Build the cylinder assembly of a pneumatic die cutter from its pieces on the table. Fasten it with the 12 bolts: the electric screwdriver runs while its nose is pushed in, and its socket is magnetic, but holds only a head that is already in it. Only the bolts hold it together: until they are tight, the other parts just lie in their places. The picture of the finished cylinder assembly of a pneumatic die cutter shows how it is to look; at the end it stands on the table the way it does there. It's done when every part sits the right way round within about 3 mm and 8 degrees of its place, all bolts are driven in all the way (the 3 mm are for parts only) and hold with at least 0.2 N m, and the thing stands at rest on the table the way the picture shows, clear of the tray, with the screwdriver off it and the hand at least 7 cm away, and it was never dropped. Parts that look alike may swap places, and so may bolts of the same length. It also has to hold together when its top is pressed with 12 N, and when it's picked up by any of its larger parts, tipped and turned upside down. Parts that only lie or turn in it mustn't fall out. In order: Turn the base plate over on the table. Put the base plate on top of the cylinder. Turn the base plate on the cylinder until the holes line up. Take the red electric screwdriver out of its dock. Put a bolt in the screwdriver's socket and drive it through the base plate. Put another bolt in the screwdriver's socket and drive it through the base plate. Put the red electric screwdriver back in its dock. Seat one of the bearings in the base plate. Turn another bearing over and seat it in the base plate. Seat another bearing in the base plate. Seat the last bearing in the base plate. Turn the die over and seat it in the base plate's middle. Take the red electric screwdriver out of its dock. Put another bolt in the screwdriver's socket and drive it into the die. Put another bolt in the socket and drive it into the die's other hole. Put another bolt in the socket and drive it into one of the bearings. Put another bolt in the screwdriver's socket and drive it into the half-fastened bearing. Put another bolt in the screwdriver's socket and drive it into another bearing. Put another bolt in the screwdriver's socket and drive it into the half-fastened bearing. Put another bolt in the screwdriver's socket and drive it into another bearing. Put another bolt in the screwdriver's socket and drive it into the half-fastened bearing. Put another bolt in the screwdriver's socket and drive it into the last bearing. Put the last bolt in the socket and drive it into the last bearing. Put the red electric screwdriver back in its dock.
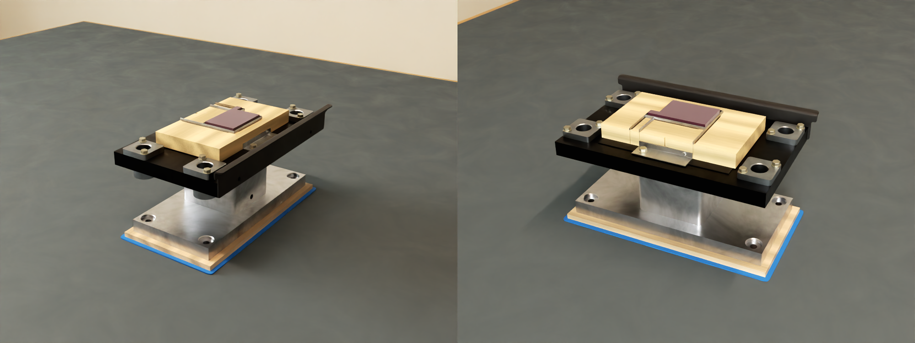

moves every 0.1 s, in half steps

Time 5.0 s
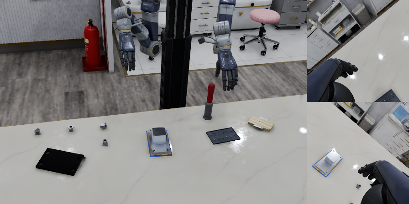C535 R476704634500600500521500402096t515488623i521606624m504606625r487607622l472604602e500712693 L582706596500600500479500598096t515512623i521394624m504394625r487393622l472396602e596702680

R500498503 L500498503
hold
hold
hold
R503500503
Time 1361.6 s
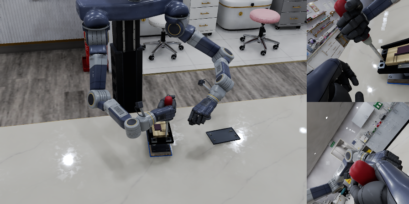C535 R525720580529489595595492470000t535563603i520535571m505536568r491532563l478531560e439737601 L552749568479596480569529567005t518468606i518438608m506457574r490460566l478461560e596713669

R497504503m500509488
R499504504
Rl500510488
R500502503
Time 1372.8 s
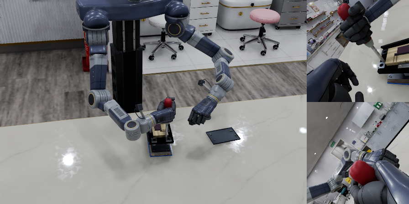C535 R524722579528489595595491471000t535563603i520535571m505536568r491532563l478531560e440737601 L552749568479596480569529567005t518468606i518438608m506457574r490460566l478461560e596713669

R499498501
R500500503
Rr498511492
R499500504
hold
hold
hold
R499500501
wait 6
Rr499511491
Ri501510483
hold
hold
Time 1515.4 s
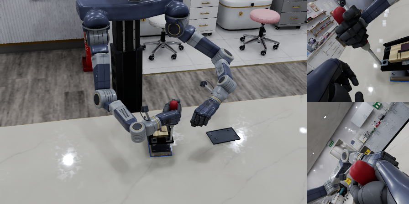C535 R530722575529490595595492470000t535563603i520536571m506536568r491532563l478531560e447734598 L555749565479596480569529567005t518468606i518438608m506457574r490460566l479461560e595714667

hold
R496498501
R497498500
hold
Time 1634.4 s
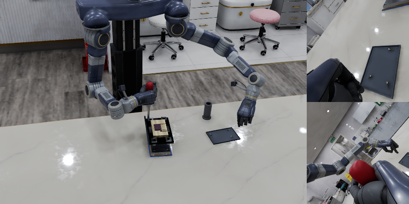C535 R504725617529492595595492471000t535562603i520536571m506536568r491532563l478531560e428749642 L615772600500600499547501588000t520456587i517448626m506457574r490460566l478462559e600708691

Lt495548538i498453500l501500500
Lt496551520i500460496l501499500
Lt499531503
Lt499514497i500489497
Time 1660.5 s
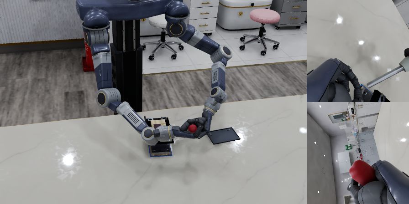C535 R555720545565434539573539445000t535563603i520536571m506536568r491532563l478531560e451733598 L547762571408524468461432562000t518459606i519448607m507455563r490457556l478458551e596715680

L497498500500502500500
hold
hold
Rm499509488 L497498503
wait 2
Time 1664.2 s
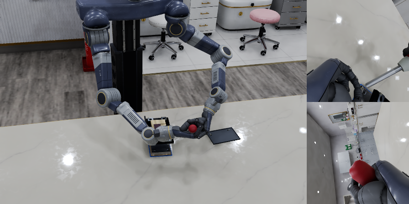C535 R555720545565434539573539445000t535563603i520536571m505536568r491532563l478531560e451733598 L547761570408524469462432562000t518459606i519448608m507455563r490457556l478458551e596715679

L496488493
L497490494
L497492497
Rm501509488 L499494499
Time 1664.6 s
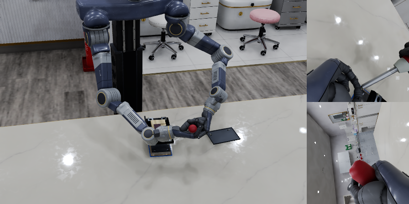C535 R555720544565434539573539445000t535563603i520536571m505536568r491532563l478531560e451733598 L547760569408524469462432562000t518459606i519448608m507455563r490457556l478458551e596714678

R499498504 L499494499
hold
hold
Rr499512492
hold
hold
hold
Rm500509488
hold
hold
hold
Rm499509488
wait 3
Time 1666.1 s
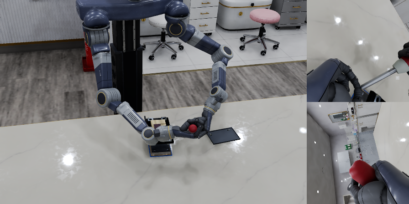C535 R555720545565435539573540445000t535563603i520536571m505536568r491532563l478531560e451733598 L547759568408523469462432562000t518459606i519448608m507455563r490457556l478458551e597714678

hold
hold
hold
hold
Rm500509488
hold
hold
hold
hold
hold
Rm501509488r498511491
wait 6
Ri502509483m500509488
hold
Rr499512492
hold
hold
Rm499509488
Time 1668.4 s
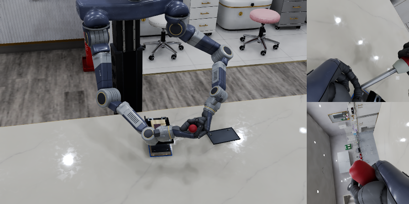C535 R555720545565435539573540445000t535563603i520536571m505536568r491532563l478531560e451733598 L547759568408523469462432562000t518459606i519448608m507455563r490457556l478458551e597714678

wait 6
Rm500509488 L497498500t502487492i503514489
Lt501494497i501507496
Lt500501500i500499500
Rl501509489 Lt500502500i500498500
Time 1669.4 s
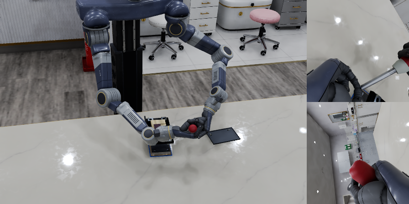C535 R555720545565435539573540445000t535563603i520536571m505536568r491532563l478531560e451733598 L547759568408523469462432562000t517459606i519448608m507455563r490457556l478458551e597714678

Lt500503500i500497500
L497500503t501505500i500496500
Rm501509488 Lt501509501i499492500m500501504r500501502l500501501
Lt500506500i499492500m500500506r500502506l501502505
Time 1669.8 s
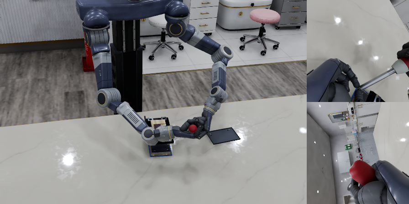C535 R555720545565435539573540445000t535563603i520536571m505536568r491532563l478531560e451733598 L547759568408523469462432562001t518465606i519442608m507456564r490458556l478459551e596714678

Li499496500m500500506r500500505l500501504
Lm500500506r500501503l500501503
Lm500501505r500500502l500500502
Lm500500502r500500502
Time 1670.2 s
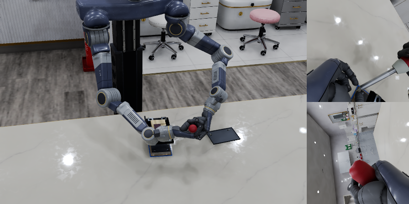C535 R555720545565434539573540445000t535563603i520536571m506536568r491532563l478531560e451733598 L547759568408523469462432562006t518468606i518438608m507456572r490459561l478460556e596714678

Rl500509489 Lm500500502r500500502l500500502
R497494500m500509488 Lr500500502
R497492497 Lr500500502l500500502
R496488496499500501500i502510484 L497500503r500500502
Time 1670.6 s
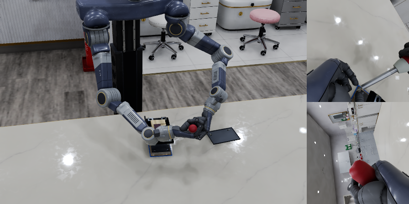C535 R555719544565434539573540445000t535563603i520536571m506536568r491532563l478531560e451733598 L547759568408523469462432562006t518468606i518438608m507456574r490459564l478460558e596714678

R493484496499498504500 L499502507
R487478507496494507500 L499504510499502499500r500501501l501500501
R482474524493490510500 L497504514496504496500l501501501
R472470548489484514500m499509488r499511491 L496502516489510489500e500502508
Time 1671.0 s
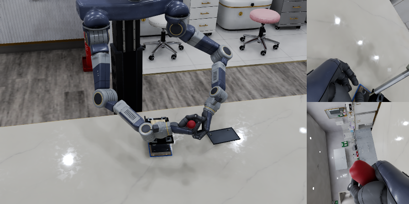C535 R553715547566440545574542447000t535563603i520536571m506536568r491532563l478531560e447733597 L547761571408525471462434565006t518468606i518438608m507456574r490460566l479461560e596715679

R462464569486478520500 L494496520483520480500
R459464581486474523500e436500493 L491490520477528474500
R462464583483474523500 L489486520472534469500
R459466583480474520500 L487484518469534466500
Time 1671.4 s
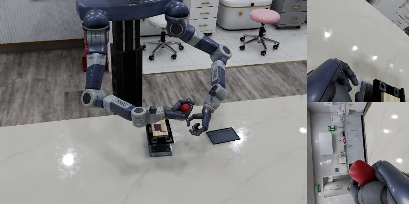C535 R544708565564456563576548456000t535563603i519536571m505536568r491532563l478531560e434734596 L545759575410540485467456583006t518468606i518438608m507456574r490460566l479461560e596716682

R455470585480476517500e455492494 L490482516470534467500
R450480583477478508500m500509488 L489484517470534467500
R449488579476480496500 L487486518469536466500
R446500576473482484500 L486484520469536466500e503496500
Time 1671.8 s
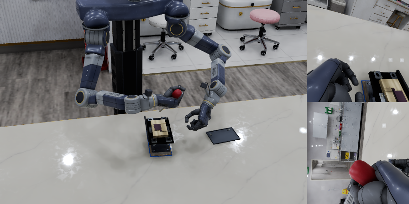C535 R534706583555469578581543460000t535563603i519536571m505536568r491532563l478531560e426735599 L543757579420560496483484597006t518468606i518438608m507456574r490460566l479461560e595716684

R439510575469482474500r499512492 L484484518469536466500
R435514573468484470500e486532565 L484486518469538466500
R435514571469484469500i503509484 L486486520469538466500
R438514571469484469500m501509488 L487484521469536466500
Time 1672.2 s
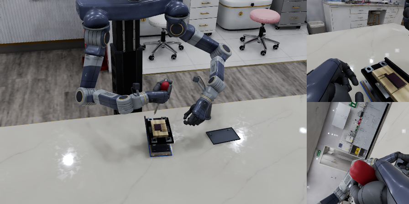C535 R520709599541478589591516462000t535563603i520536571m505536568r491532563l478531560e423743614 L541755583437578500510508599006t518468606i518438608m507456574r490460566l479461560e596715684

R440514571470484470500 L487484521470534467500
R449516559475486474500 L487484521470534467500e507488504
R459520544479490479500 L486484523470534467500
R472524528486492486500 L484484524469536466500
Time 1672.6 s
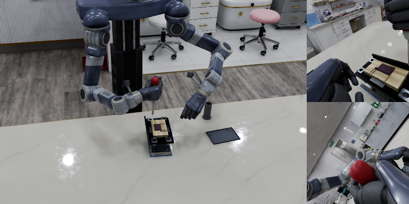C535 R510714610531488594595494468000t535562603i520536571m506536568r491532563l478531560e425747628 L539752587458591494539524589006t518468606i518438608m507456574r490460566l479461560e597713686

R483526517l500509490 L484486524469536466500
R491520508497498497500 L487488521472534469500
R496512504 L489490520477528474500e508488503
R499506501 L490492516483520480500
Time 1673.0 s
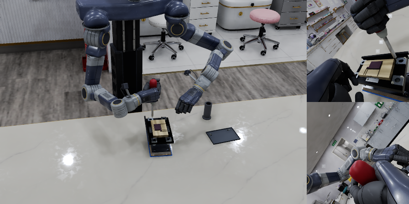C535 R508718612529488595595492470000t535562603i520536571m506536568r491533563l478531560e426748632 L538750591476596483564529571006t518468606i518438608m507456574r490460566l479461560e598711688

Ri502509484m500509488 L493494510487514487500
Rl500509489 L494496506493508493500
hold
hold
R497498503497500500500 L499498501
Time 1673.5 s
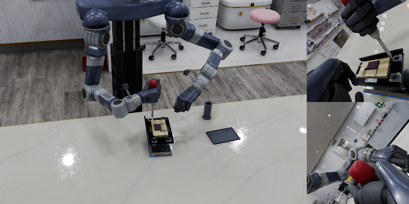C535 R508718611529488595595492470000t535562603i520536571m506536568r491533563l478531560e426748632 L537749592479596480569529567006t518468606i518438608m507456574r490460566l479461560e599711688

Ri501510484r499511491
Rm499509488
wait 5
Rm500509488
Ri503509484
hold
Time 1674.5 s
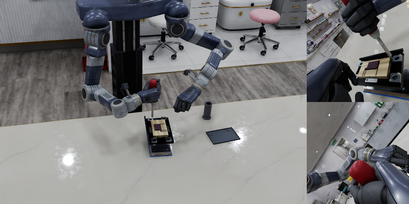C535 R508718611529489595595492470000t535563603i519536571m505536568r491532563l478531560e426748632 L537749592479596480568529567006t518468606i518438608m507456574r490460566l479461560e599711688

hold
Rm501509488
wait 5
Rl500509488
hold
Rr498512492
hold
Rm500509488
hold
hold
Ri501510484
hold
hold
Rl501509489
Rr499511492
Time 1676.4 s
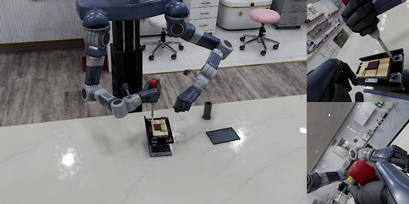C535 R508718611529489595595492470000t535563603i519536571m506536568r491532563l478531560e426748632 L537749592479596480568529567006t518468606i518438608m507456574r490460566l479461560e599711688

hold
Ri503509484
hold
Rm499509488
hold
hold
Rl500509489
hold
Rm500509488
Rr499511491
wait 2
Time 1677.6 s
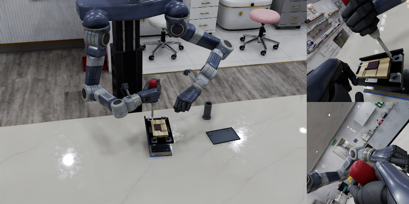C535 R508718611529489595595492470000t535562603i520536571m505536568r491532563l478531560e426748632 L537749592479596480568529567006t518468606i518438608m507456574r490460566l479461560e599711688

Rm501509488
hold
hold
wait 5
Rr500512492
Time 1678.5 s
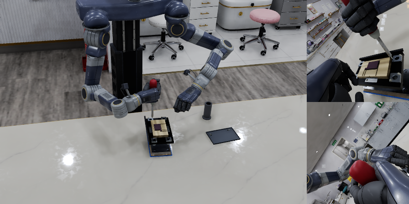C535 R508718611529489595595492470000t535562603i520536571m506536568r491532563l478531560e426748632 L537749592479596480568529567006t518468606i518438608m507456574r490460566l479461560e599711688

hold
Ri501510484m500509488
hold
hold
Rr498512492
hold
Ri503509484
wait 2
Rm499509488
hold
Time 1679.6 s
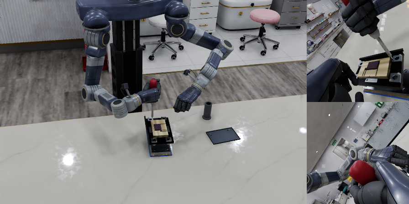C535 R508718611529489595595492470000t535563603i520536571m505536568r491533563l478531560e426748632 L537749592479596480568529567006t518468606i518438608m507456574r490460566l479461560e599711688

Rr499511491
hold
hold
Rm500509488
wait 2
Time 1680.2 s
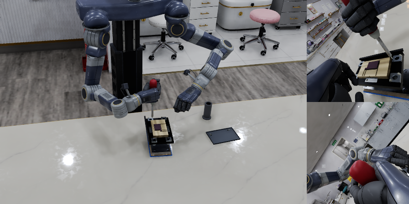C535 R508718611529489595595492470000t535562603i520536571m505536568r491532563l478531560e426748632 L537749592479596480568529567006t518468606i518438608m507456574r490460566l479461560e599711688

R499502501
R500504503m501509488
R500504503
R500504503
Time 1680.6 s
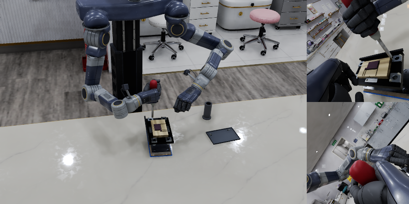C535 R509719612529489595595492470000t535562603i520536571m506536568r491532563l478531560e426749632 L537749592479596480568529567006t518468606i518438608m507456574r490460566l479461560e599711688

R500504503
Rr499512492
hold
hold
hold
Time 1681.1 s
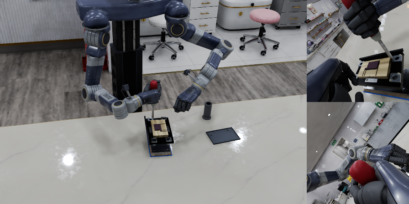C535 R509720612529489595595492470000t535562603i520536571m506536568r491532563l478531560e426749633 L537749592479596480568529567006t518468606i518438608m507456574r490460566l479461560e599711688

hold
Rm500509488
hold
Ri501510484
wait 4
Ri503509484
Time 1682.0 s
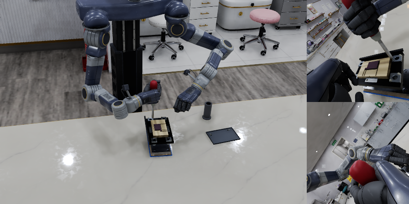C535 R509720612529489595595492470000t535563603i519536571m506536568r491532563l478531560e426749632 L537749592479596480568529567006t518468606i518438608m507456574r490460566l479461560e599711688

Rm499509488
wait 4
Rm500509488
hold
Rr498511491
hold
